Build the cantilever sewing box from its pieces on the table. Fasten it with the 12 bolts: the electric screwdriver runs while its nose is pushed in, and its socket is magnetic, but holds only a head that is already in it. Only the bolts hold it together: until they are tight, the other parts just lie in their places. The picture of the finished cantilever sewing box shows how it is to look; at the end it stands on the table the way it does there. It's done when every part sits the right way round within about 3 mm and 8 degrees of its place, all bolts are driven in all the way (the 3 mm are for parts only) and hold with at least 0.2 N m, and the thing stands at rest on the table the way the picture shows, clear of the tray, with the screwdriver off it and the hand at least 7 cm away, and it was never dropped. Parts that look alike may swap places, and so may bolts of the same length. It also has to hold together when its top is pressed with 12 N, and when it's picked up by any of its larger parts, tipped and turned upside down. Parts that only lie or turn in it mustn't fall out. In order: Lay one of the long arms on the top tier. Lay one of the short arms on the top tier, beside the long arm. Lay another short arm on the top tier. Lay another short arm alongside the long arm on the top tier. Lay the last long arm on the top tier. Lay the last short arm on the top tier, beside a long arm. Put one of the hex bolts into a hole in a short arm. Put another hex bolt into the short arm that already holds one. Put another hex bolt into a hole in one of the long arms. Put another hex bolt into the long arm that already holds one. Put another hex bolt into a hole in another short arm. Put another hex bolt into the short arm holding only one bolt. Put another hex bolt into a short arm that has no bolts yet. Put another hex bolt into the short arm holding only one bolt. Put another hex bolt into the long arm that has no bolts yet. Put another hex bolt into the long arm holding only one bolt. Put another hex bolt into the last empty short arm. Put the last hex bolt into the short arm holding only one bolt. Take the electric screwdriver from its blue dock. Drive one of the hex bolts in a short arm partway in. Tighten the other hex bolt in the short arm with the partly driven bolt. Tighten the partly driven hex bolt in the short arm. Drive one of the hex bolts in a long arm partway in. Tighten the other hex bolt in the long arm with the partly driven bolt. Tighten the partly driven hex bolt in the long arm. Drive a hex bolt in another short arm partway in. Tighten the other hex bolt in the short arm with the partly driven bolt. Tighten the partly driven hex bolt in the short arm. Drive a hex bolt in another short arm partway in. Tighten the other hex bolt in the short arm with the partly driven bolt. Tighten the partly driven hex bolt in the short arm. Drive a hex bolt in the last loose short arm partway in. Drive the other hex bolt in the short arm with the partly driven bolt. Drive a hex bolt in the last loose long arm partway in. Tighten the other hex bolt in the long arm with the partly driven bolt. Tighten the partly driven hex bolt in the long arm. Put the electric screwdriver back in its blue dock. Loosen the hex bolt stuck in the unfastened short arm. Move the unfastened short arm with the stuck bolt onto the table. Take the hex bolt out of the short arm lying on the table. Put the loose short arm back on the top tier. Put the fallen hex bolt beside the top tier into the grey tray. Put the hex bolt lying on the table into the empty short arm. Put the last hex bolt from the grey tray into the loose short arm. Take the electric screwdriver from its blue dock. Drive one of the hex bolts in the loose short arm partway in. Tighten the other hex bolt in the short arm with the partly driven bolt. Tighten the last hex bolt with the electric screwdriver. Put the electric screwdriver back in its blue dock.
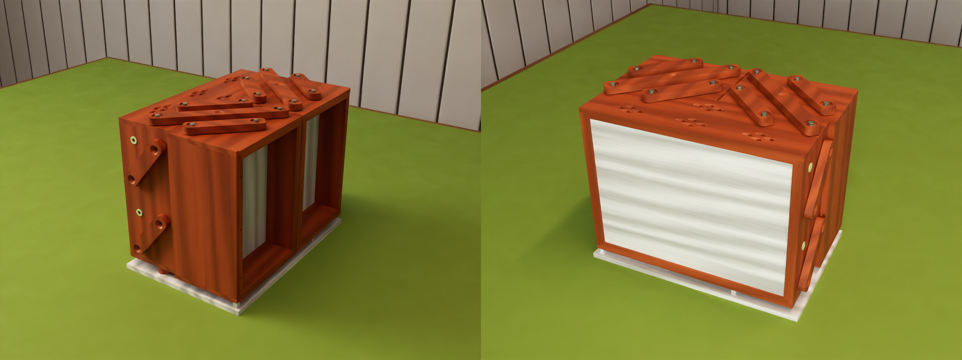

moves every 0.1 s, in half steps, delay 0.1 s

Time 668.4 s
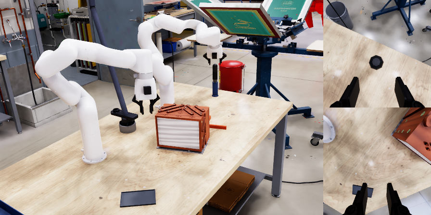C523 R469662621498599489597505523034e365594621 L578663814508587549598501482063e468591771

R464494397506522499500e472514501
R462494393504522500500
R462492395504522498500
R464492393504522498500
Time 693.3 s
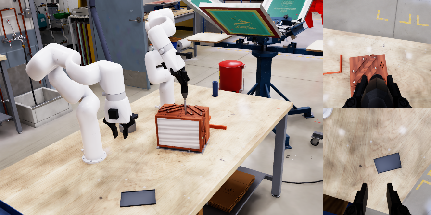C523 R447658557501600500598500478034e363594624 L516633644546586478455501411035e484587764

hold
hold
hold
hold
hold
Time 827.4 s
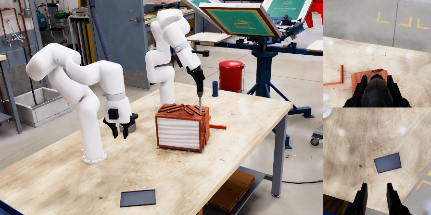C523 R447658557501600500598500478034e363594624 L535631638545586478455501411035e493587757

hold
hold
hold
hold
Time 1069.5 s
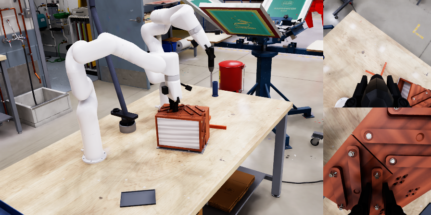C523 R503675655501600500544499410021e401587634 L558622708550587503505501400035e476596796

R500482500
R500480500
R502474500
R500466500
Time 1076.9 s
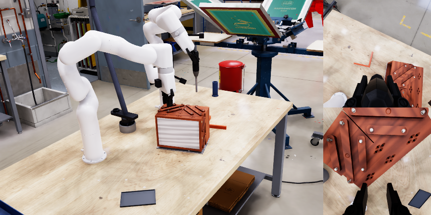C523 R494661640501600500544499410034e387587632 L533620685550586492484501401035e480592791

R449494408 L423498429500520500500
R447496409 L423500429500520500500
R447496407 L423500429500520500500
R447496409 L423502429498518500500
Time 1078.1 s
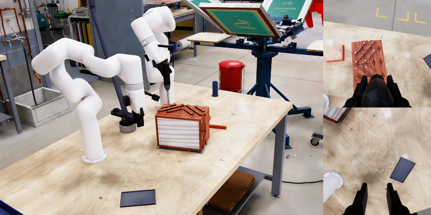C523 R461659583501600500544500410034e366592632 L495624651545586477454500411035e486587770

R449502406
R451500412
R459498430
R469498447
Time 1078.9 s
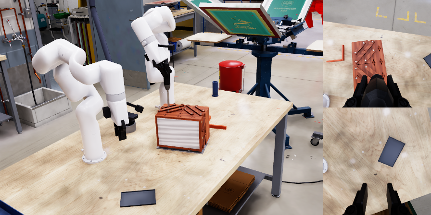C523 R446659557501600500544500410034e369591631 L496624651545586478454501411035e486587770

L500498500
R500500500
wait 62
L500502502
L498508502
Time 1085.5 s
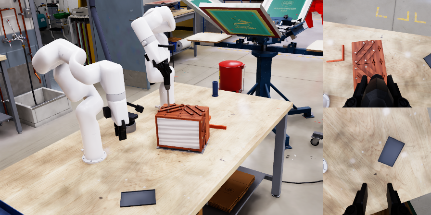C523 R446659557500600499544499410034e369591631 L496624651545586477454501411035e486587770

L498514504
L496516504
L498514502
L498512500
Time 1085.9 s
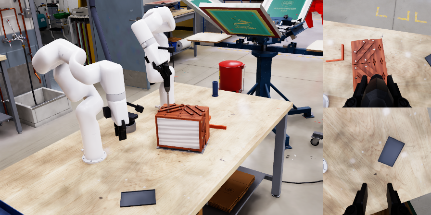C523 R446659557500600499544499410034e369591631 L495627652545586478454501411035e485587771

L500510500
L500508500
L500504500
L500504502
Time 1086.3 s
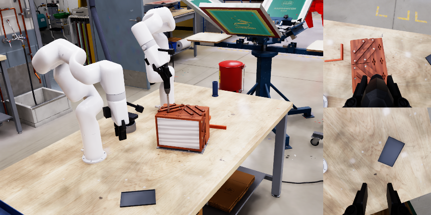C523 R446659557500600499544499410034e369591631 L495629652545586477454500411035e485587771

L500506502
hold
hold
L500506500
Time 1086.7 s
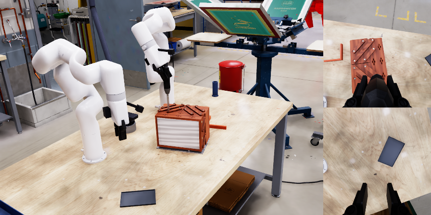C523 R446659557500600499544499410034e369591631 L495630652545586477454500411035e485587772

hold
hold
L500504500
hold
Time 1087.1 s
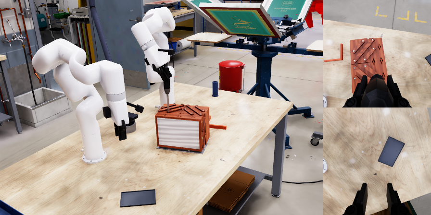C523 R446659557500600499544499410034e369591631 L495630652545586477454500411035e485587771

hold
L500504502
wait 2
L502502500
hold
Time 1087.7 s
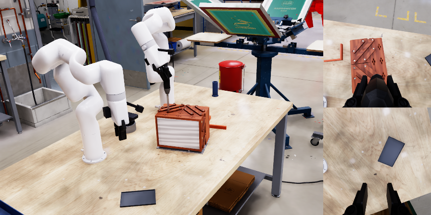C523 R446659557500600499544499410034e369591631 L495630652545586477454500411035e485587772

hold
hold
hold
hold
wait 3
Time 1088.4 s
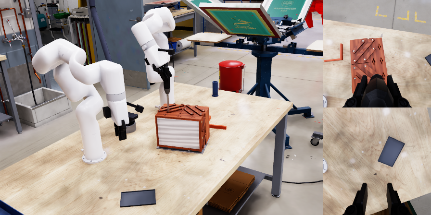C523 R446659557500600499544499410034e369591631 L495630652545586477454500411035e485587771

hold
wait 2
L500500500
hold
hold
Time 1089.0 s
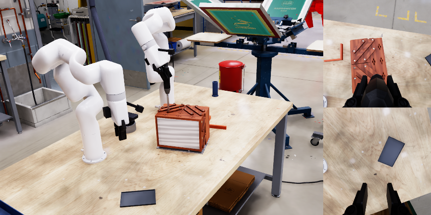C523 R446659557500600499544499410034e369591631 L495630652545586477454500411035e485587771

hold
hold
hold
hold
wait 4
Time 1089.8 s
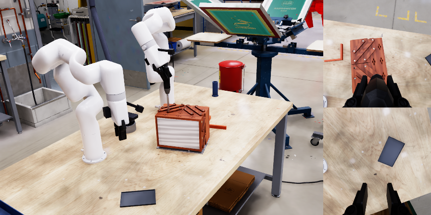C523 R446659557500600499544499410034e369591631 L495630652545586477454500411035e485587771

L498502500
hold
hold
L498500500
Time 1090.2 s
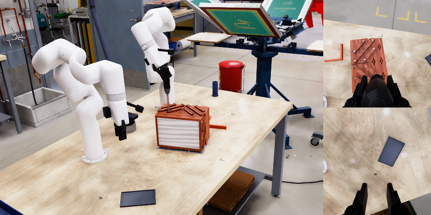C523 R446659557500600499544499410034e369591631 L495630652545586477454500411035e485587771

hold
L498502500
L498502500
L498500500
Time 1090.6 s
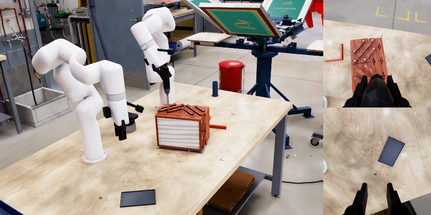C523 R446659557500600499544499410034e369591631 L495630652545586477454501411035e485587771

hold
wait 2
L502502500
hold
hold
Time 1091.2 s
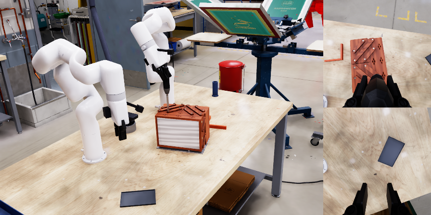C523 R446659557500600499544499410034e369591631 L495630652545586477454501411035e485587771

L500500500
hold
hold
hold
hold
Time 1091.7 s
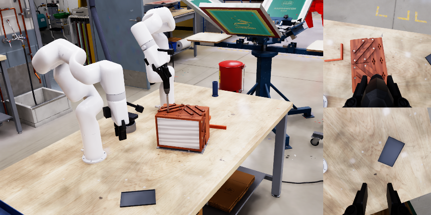C523 R446659557500600499544499410034e369591631 L495630652545586477454500411035e485587771

hold
hold
hold
hold
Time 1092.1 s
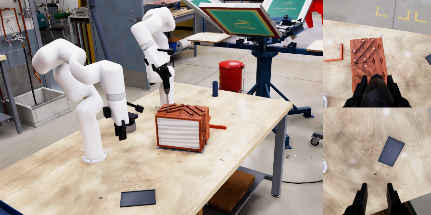C523 R446659557500600499544499410034e369591631 L495630652545586477454500411035e485587771

hold
L500496500
L500494498500496500500
L500494498500486500500
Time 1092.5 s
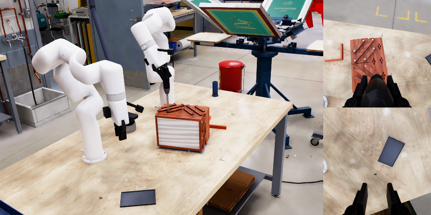C523 R446659557500600499544499410034e369591631 L495630652545586478455501411035e485587771

L500494498500476500500
L500496500500470500500
L500498500500466500500
L500498500500466500500
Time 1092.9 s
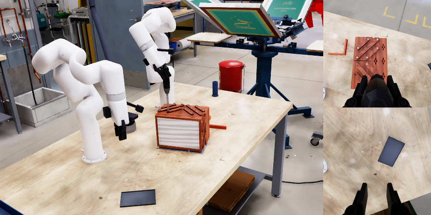C523 R446659557500600499544499410034e369591631 L495629652548587486470501405035e486587766

L500500500500470500500
L500502500500482498500
L498504500
L498502500
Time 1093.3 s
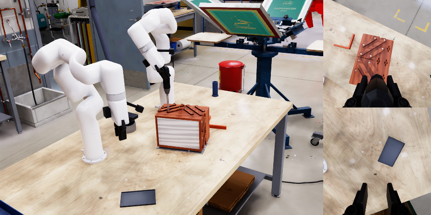C523 R446659557500600499544499410034e369591631 L495630652550586494487501401035e488587759

L502504500
hold
L500504500
hold
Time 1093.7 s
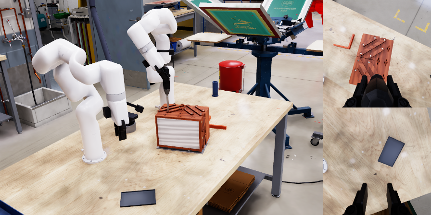C523 R446659557500600499544499410034e369591631 L495630652550586494487501401035e488587759

hold
hold
L500502500
hold
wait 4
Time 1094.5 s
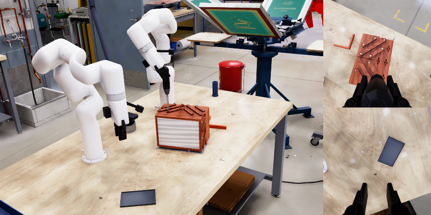C523 R446659557500600499544499410034e369591631 L495630652550586494487501401035e488587759

hold
hold
hold
hold
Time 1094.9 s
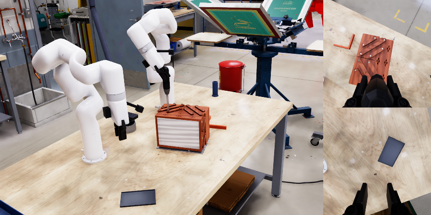C523 R446659557500600499544499410034e369591631 L495630652550586494487501401035e488587759

L502500500
hold
hold
hold
hold
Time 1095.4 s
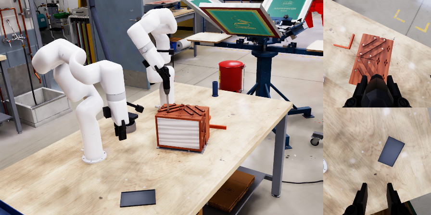C523 R446659557500600499544499410034e369591631 L495630652550586494487501401035e488587759

hold
hold
hold
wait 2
L500500500
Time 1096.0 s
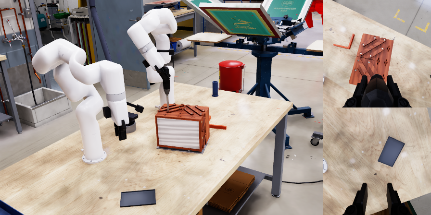C523 R446659557500600499544499410034e369591631 L495630652550586494487501401035e488587759

hold
L500502502
L500510504
L500514504
L500514504
hold
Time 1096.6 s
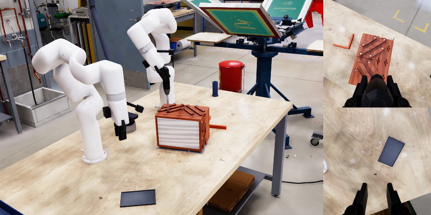C523 R446659557500600499544499410034e369591631 L495631652550586493487500401035e487587760

L500512502
hold
hold
hold
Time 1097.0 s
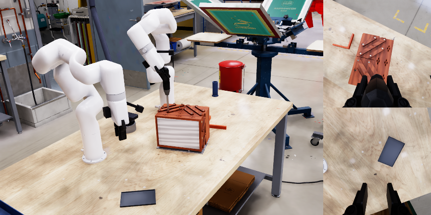C523 R446659557500600499544499410034e369591631 L495631652550586493487500401035e487587760

hold
hold
hold
hold
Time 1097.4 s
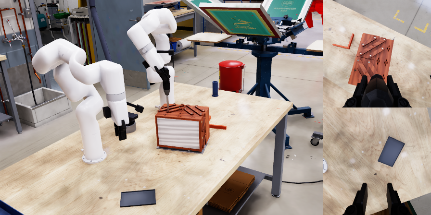C523 R446659557500600499544499410034e369591631 L495631652550586493487500401035e487587760

L502512502
L502508502
L502502500
L500498500
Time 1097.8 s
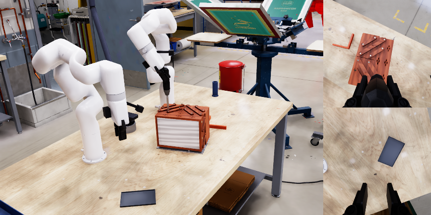C523 R446659557500600499544499410034e369591631 L495631652550586493487500401035e487587760

L500498500
L500498500
hold
hold
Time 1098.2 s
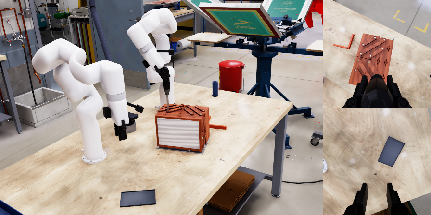C523 R446659557500600499544499410034e369591631 L495631652550586494487500401035e487587760

hold
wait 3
L500502502
L500504502
L500506502
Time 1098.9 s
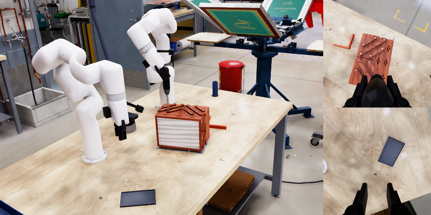C523 R446659557500600499544499410034e369591631 L495631652550586494487500401035e487587759

L500510502
L500512502
L500512502
L502512502
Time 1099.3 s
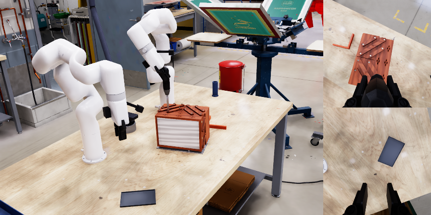C523 R446659557500600499544499410034e369591631 L495631652550586493487500401035e487587760

hold
L502510502
hold
hold
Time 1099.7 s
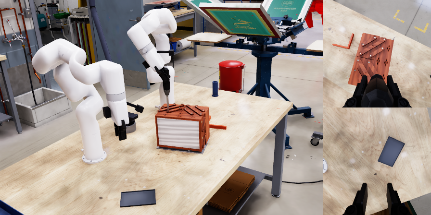C523 R446659557500600499544499410034e369591631 L495632652550586493487500401035e487587760

hold
L500510502
hold
hold
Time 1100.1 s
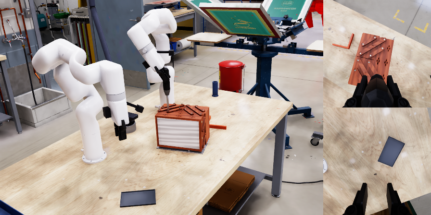C523 R446659557500600499544499410034e369591631 L495632652550586493487500401035e487587760

hold
L502506500
L502500500
L502496500
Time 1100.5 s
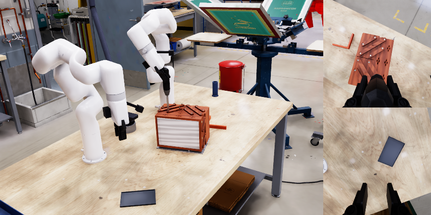C523 R446659557500600499544499410034e369591631 L495632652550586493487500401035e487587760

L500496500
L500496498
hold
hold
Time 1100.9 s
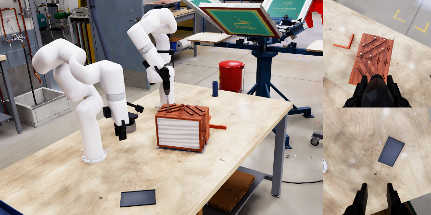C523 R446659557500600499544499410034e369591631 L495631652550586494487500401035e487587759

L500496500500500500500
hold
hold
hold
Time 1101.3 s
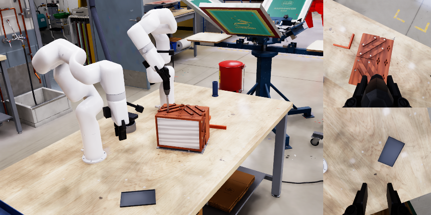C523 R446659557500600499544499410034e369591631 L495631652550586494487501401035e488587759

L498492502
L498482502
L502472502500502500500
L508468503502506500500
